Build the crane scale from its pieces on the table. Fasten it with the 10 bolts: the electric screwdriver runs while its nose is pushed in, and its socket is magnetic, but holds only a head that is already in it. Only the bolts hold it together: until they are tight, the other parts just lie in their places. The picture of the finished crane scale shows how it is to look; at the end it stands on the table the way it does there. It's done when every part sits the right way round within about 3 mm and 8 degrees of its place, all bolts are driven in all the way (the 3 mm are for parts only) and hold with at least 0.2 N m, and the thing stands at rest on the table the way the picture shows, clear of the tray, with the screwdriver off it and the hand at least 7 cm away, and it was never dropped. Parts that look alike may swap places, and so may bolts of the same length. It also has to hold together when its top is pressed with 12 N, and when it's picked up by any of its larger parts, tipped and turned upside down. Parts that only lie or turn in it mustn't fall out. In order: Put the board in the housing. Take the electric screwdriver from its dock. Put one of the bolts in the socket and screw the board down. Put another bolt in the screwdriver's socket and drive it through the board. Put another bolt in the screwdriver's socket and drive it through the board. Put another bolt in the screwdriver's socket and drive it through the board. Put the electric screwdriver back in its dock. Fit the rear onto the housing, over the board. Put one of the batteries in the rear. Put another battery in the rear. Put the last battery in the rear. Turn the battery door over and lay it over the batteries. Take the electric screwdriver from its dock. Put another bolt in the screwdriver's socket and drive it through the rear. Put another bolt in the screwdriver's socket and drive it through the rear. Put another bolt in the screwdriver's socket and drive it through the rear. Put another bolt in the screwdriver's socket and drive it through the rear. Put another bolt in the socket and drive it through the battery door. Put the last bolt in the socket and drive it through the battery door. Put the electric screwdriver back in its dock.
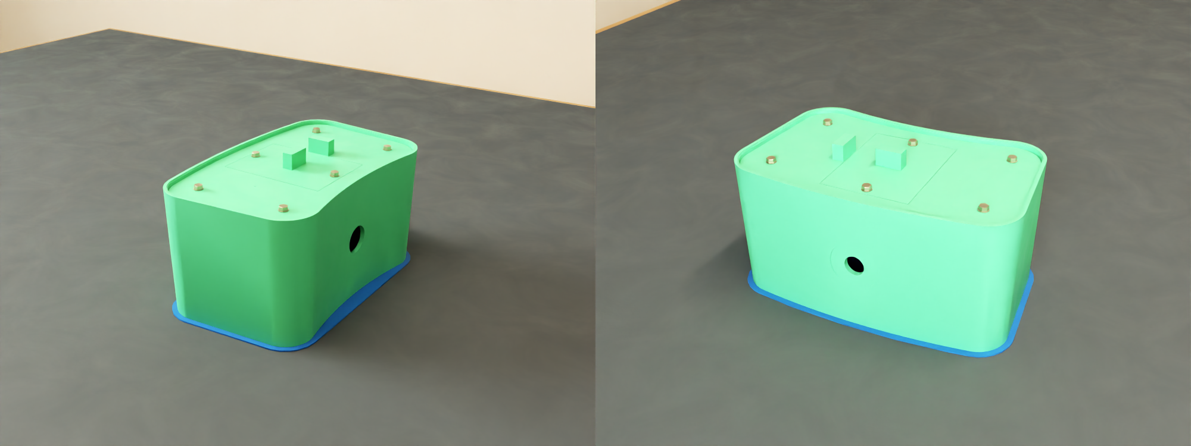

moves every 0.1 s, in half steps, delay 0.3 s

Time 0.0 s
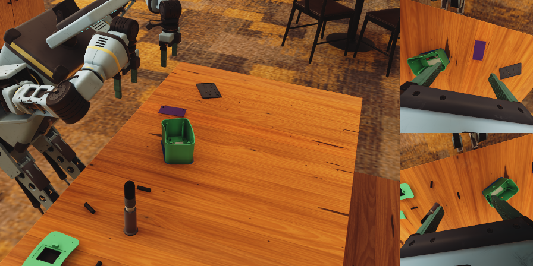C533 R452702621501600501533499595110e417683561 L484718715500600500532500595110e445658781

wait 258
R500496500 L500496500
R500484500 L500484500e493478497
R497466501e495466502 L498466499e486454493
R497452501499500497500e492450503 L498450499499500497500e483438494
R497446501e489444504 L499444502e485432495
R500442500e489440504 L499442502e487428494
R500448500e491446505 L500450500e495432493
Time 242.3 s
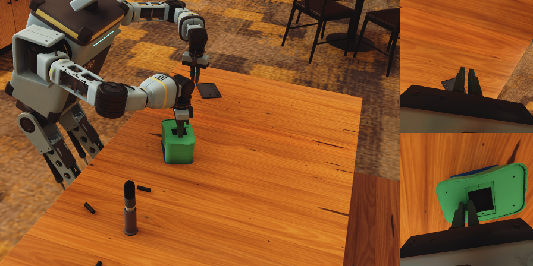C533 R499767650500600499484501599007e442701599 L512755743500600500405500532009e485700815

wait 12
R497510501
hold
R497510501501498503500
hold
R499502502500500500500
R502502501500502500500
R501502498
R501504498500500500500
hold
hold
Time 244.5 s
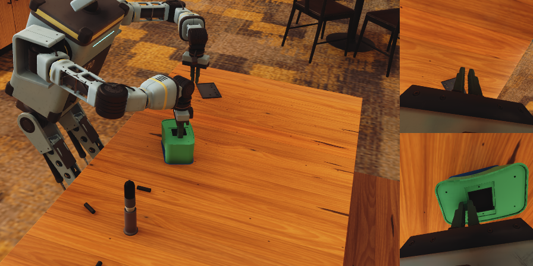C533 R499767650500600500484500599007e442701599 L512756743500600500405500532009e485700815

hold
hold
hold
hold
hold
hold
hold
hold
hold
hold
hold
R502502496
R504502497
hold
hold
R502504496
hold
R501502498
hold
R500502500
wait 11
R501502498
R502502496
R504502497
hold
hold
R502504496
hold
R501502498
hold
hold
hold
hold
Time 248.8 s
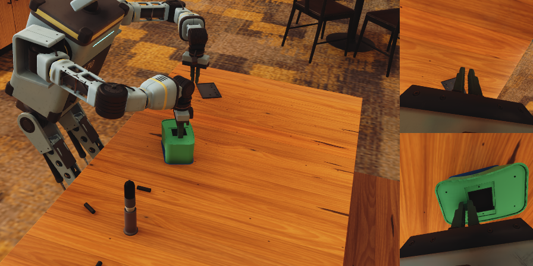C533 R499767650500600500484500599007e442701599 L512756743500600500405500532009e485700815

hold
hold
hold
hold
hold
hold
hold
hold
hold
hold
hold
R504502497
hold
hold
hold
R503502495
R500502496
R498502499
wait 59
R500504500500500500515
R500504500500500500507
hold
hold
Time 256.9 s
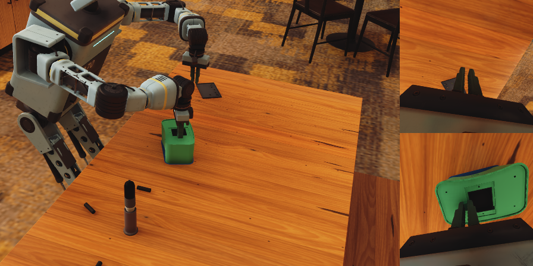C533 R498767650500600500484500599007e442701599 L512756743500600500405500532009e485700815

hold
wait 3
R500494500
R500474500
R499454493500504500505
R497444479500510500500
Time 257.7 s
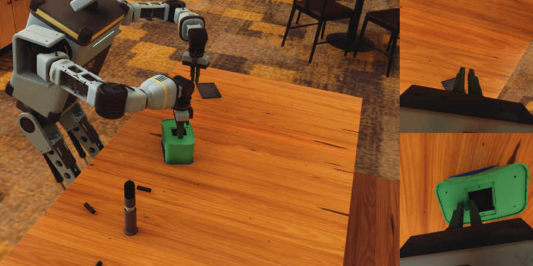C533 R498767650500600500484500599014e442701599 L512756743500600500405500532009e485700815

R493458454500526500507
R492486425500550500500
R487512407500568500507
R484522408500574500500
R481522415498576499507
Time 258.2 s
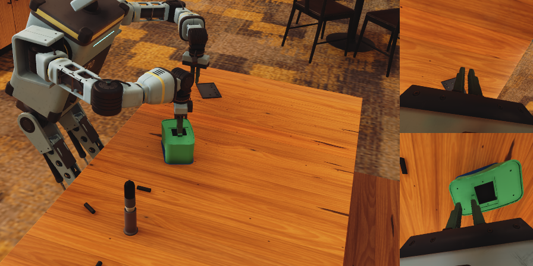C533 R497757640500600500505500600022e437696592 L512756743500600500405500532009e485700815

R476522422498578499500e452502461
R469522425500578500507
R465520430500578500500
R459520434501578498506
R453520437499578497500
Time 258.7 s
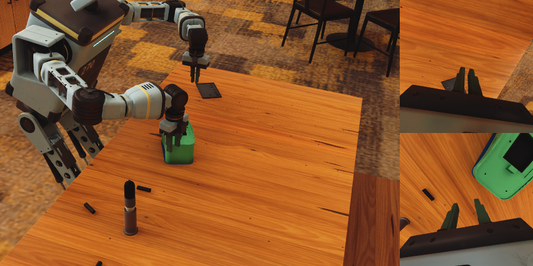C533 R491763617500600500570500571043e424698581 L512756743500600500405500532009e485700815

R445526438500578500507
R442532441500576500500
R445542444500572500505
R454556453500564500500e454512485
R467562466500548500500
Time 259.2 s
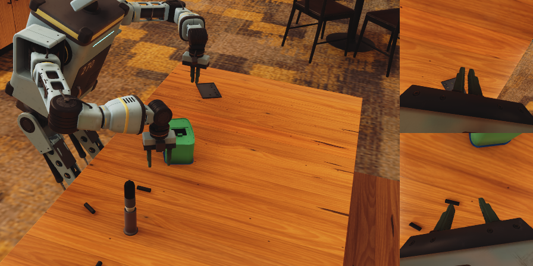C533 R478770600501600500600499506056e407701572 L512756743500600500405500532009e485700815

R484552483500528500500
R495534496500512500500
R499516502
hold
R500500500
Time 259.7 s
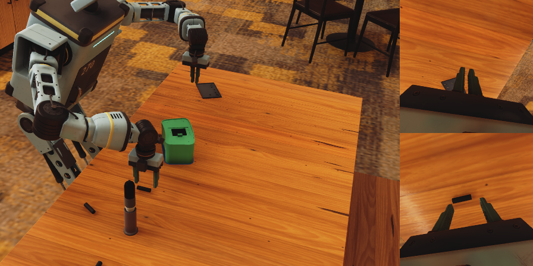C533 R471783592501600500595499468061e400705570 L512756743500600500405500532009e485700815

hold
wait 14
R496504503500498500503
R490512506500496500500
R489516510500496500495
R492516507
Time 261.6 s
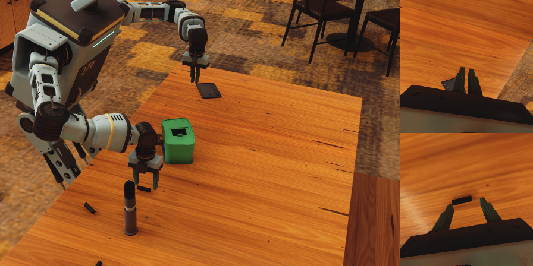C533 R470784593501600500595499469061e400705570 L512756743500600500405500532009e485700815

R496514503
R497508501
hold
hold
R501500498500500500460
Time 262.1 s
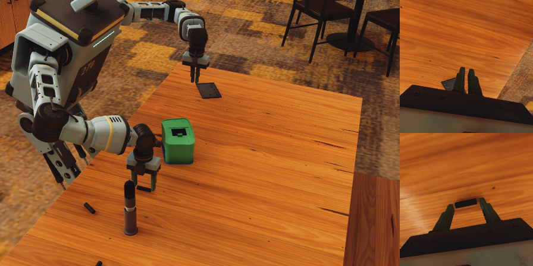C533 R469787594501600500596499471059e399706570 L512756743500600500405500532009e485700815

R501500498500498500460
R500500500500498500460
R500500500500500500490
R500500500500500500490
R500500500500500500490
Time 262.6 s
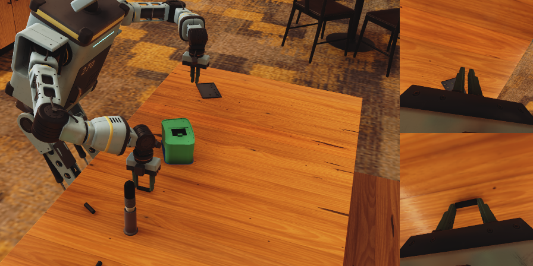C533 R468788594501600500596499471049e399706570 L512756743500600500405500532009e485700815

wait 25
R500494500
R502476501
R502452505500498500500
R506430516499494502500
R515418529498490504500
R524422547500486504500e539470507
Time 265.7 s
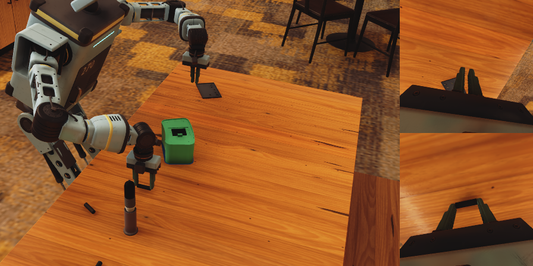C533 R469782594501600500596499472049e399705569 L512756743500600500405500532009e485700815

R530434561500484504500
R534446572499482506500
R537456580499482506500
R541466584500482504500
R542474587500480504500
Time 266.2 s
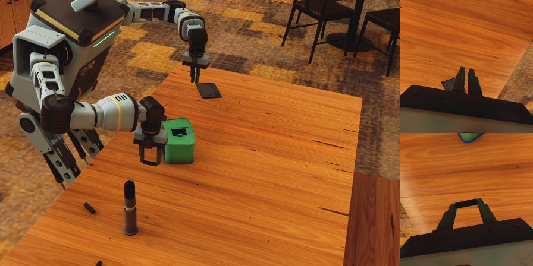C533 R475763608498600499599502485049e409698572 L512756743500600500405500532009e485701815

R544480588500480504500
R543482590501482503500
R543482590501482503500e572488562
R542484587500484504500
R543486585500486504500
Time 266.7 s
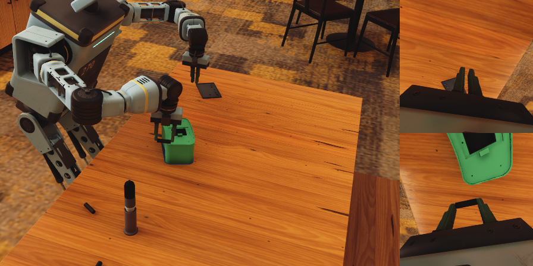C533 R487756632493600498600507503049e430697585 L512756743500600500405500532009e485701815

R540496577499488502500
R529518556500492500500
R515540534500494500500
R506544514
R503536504
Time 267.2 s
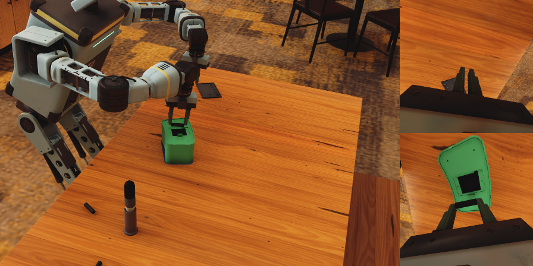C533 R497755653490599497598510515049e446696602 L512756743500600500405500532009e485700815

R500518500
R498506499
hold
hold
hold
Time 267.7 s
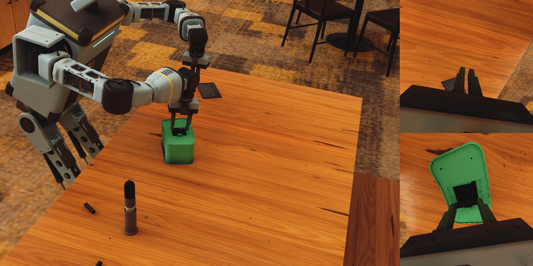C533 R498762655491600497598510516049e447700604 L512756743500600500405500532009e485700815

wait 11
R500506500502500501500
R500512500504500502500
R500514500
R503512499
R504508500
R506504501
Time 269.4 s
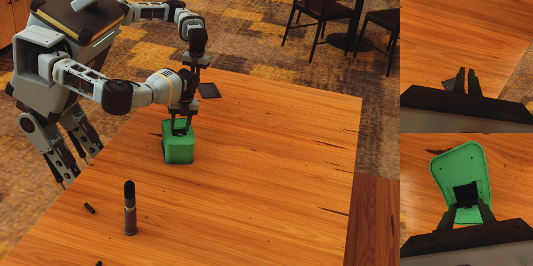C533 R498764655490599498598510516049e446701604 L512756743500600500405500532009e485700815

R504504502502500492500
R499506502503500484500
R500506500503500484500
R500508500503500490500
R500510500
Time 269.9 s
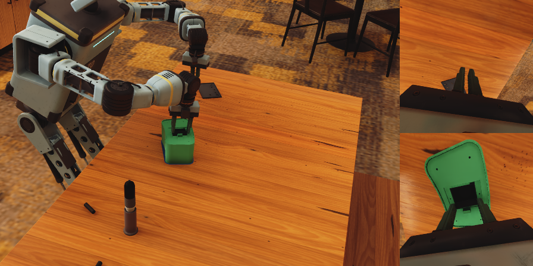C533 R498766655494600499598506516049e445702603 L512756743500600500405500532009e485700815

R500512500
hold
R500502500
hold
hold
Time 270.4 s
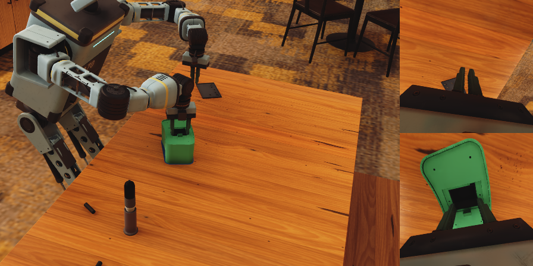C533 R498768655500600500599500516049e444704601 L512756743500600500405500532009e485700815

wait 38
R500502500500500500514
R500502500500500500507
hold
R500502500500500500497
hold
hold
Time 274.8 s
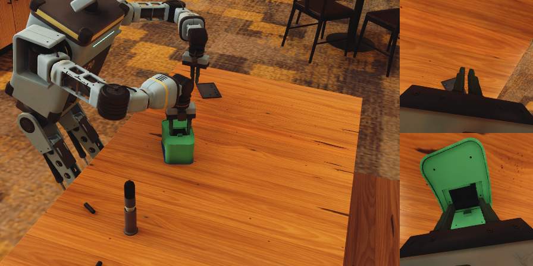C533 R498768655500600500599500516056e444704601 L512756743500600500405500532009e485700815

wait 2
R500498500
R500480500500500500505
R501460498
R493444492500502500500
R479444483500504500497
R456464461500510500500
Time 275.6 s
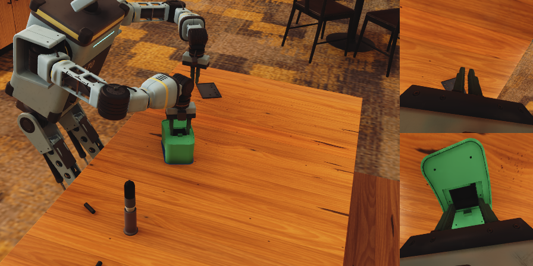C533 R498765655500600500599500516058e444701600 L512756743500600500405500532009e485700815

R434492444500514500500
R423508434500518500500e430496429
R421514433500522500500
R423516434500522500500
R426516433499524502500
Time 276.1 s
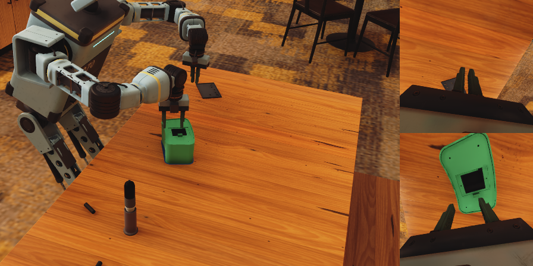C533 R487756645501600500600499508055e432697587 L512756743500600500405500532009e485700815

R427514431499526502506
R427514430499526502503
R433514428500526500500
R436514425500528500500
R437514423502528501500e401490475
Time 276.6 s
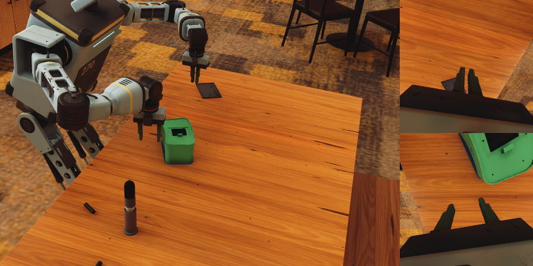C533 R467760627501600500599499485061e408698572 L512756743500600500405500532009e485700815

R439514419500528500500
R441516416500528500500
R443516415499528502505
R448514415499526502500
R452514415500526500500
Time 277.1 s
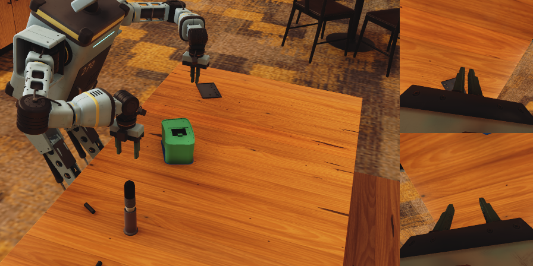C533 R449764605501600500592499460058e381697565 L512756743500600500405500532009e485700815

R454516416500524500497
R457520415500522500500
R458526417500520500500
R460532423500520500500
R466542433498518499500
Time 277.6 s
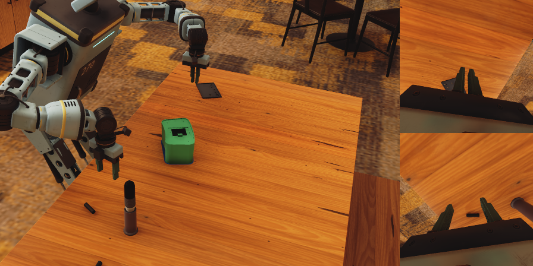C533 R436769582501600500579499439060e361694567 L512756743500600500405500532009e485700815

R473552445498514499500
R484550468500508500504
R493540488
R497522496500500500497
hold
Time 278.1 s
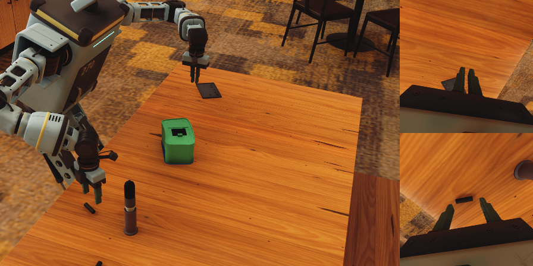C533 R426780564501600500569499427060e356694568 L512756743500600500405500532009e485700815

hold
hold
hold
hold
hold
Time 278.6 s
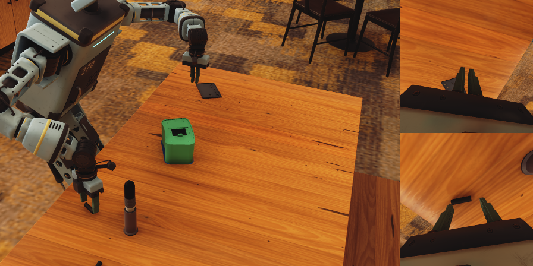C533 R426784563501600500568499427061e356694567 L512756743500600500405500532009e485700815

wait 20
R501500503
R503498508499502502500
R502498510
hold
hold
hold
hold
hold
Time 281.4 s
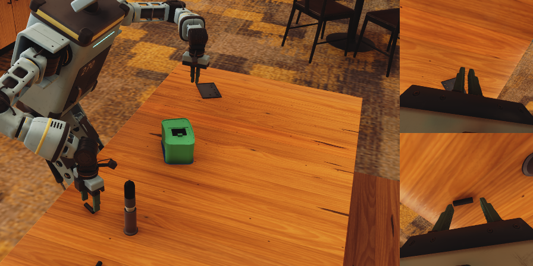C533 R426784564500600500568500426061e357695567 L512756743500600500405500532009e485700815

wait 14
R499504502500500500503
R494512508
R490516511501500498495
R492518507
R496514503500500500500
R500508500
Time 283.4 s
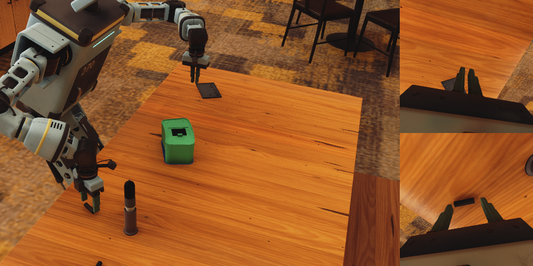C533 R425786565501600500568499427060e357695567 L512756743500600500405500532009e485700815

hold
hold
R500498500500500500460
R500500500500500500460
R500500500500500500460
R500500500500500500490
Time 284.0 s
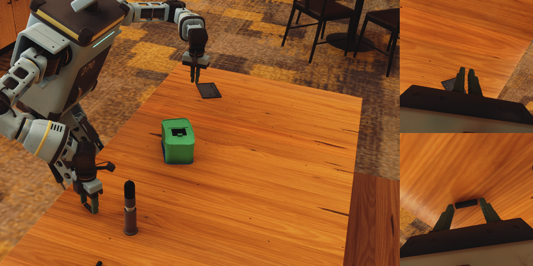C533 R425788566501600500568499427059e357695567 L512756743500600500405500532009e485700815

R500500500500500500490
R500500500498500499490
hold
R500500500500500500500
hold
hold
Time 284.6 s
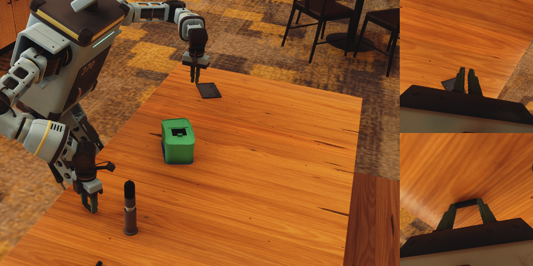C533 R425788566501600499568499427049e357695567 L512756743500600500405500532009e485700815

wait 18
R500494500
R501476503
R506456510500496500500
R522442528499492502500
R536438549501486503500
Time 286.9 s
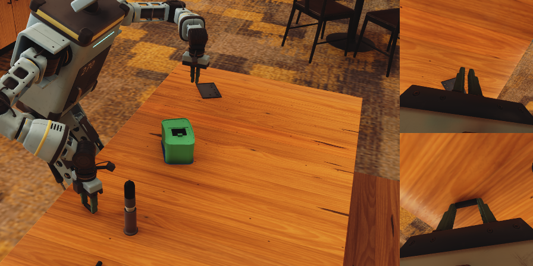C533 R425786566501600499568499426049e356694568 L512756743500600500405500532009e485700815

R548446565501482503500
R555456575501480503500e554504488
R558468577501478503500
R560474578501476503500
R558482579500476504500
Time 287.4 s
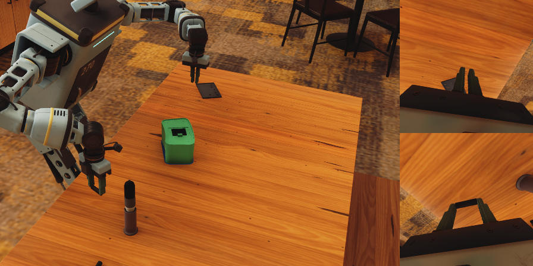C533 R433772578500600499576500435049e362695566 L512756743500600500405500532009e485700815

R561480581501474503500
R561482581501474503500e597504507
R563480581501474503500
R561482581501472503500
R560484582501472503500
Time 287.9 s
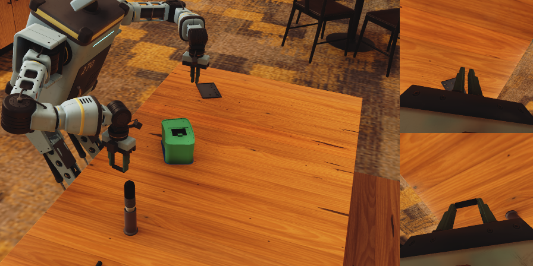C533 R450765599497600499589502454049e386697566 L512756743500600500405500532009e485700815

R561482581501474503500e600498533
R561480581501474503500
R561480581503474504500
R561480581504474502500
R559484580502474501500
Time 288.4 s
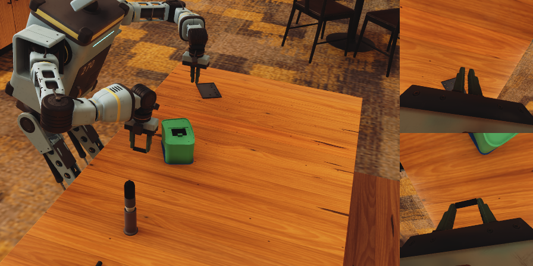C533 R466760622494600499597505478049e414698574 L512756743500600500405500532009e485701815

R562482579501476503500
R562482579501478503500
R561484581502480501500e571488574
R558488577502482501500
R551496569502484501500
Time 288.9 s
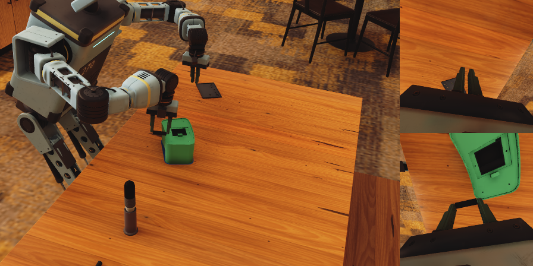C533 R483755644491600499600509501049e436697591 L512756743500600500405500532009e485700815

R537520551502490501500
R523538531500494500500
R509544513
R503536504501500498500
R501520498
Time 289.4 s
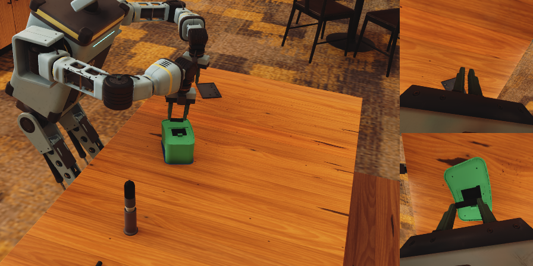C533 R496756662490599498598511515049e449698607 L512756743500600500405500532009e485700815

hold
hold
hold
hold
hold
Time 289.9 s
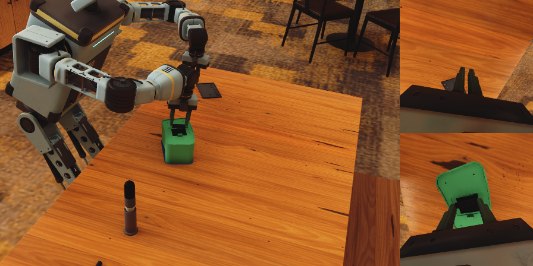C533 R497762662490600499598510516049e449701608 L512756743500600500405500532009e485700815

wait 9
R500504500
R500512500499500502500
R500516500
R500514500
R502508501
R504504502
R504502502501500494500
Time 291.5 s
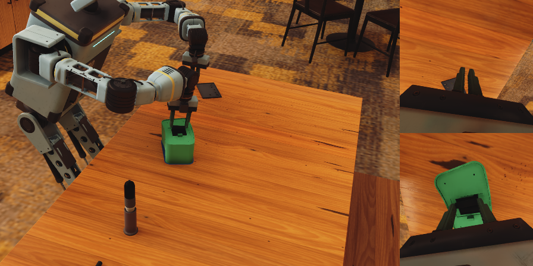C533 R497764662489599498598511516049e449702609 L512756743500600500405500532009e485700815

R502504501502500486500
R500506500503500484500
R500508500503500488500
R500510500
R500512500
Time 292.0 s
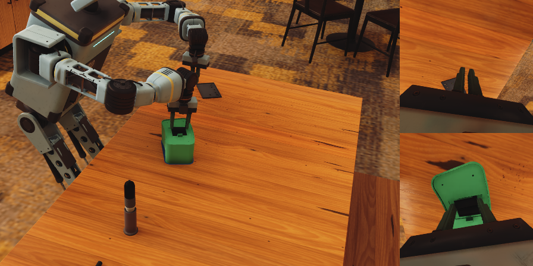C533 R497766663496600499599504516049e447702606 L512756743500600500405500532009e485700815

R500508500
R500504500
R498502499
hold
hold
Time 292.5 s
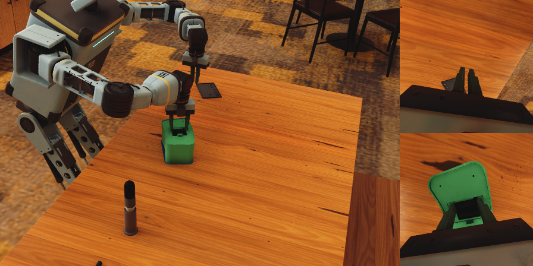C533 R497768663500600500599500516049e446704605 L512756743500600500405500532009e485700815

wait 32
R500502500500500500514
R500502500500500500507
hold
R500502500500500500497
hold
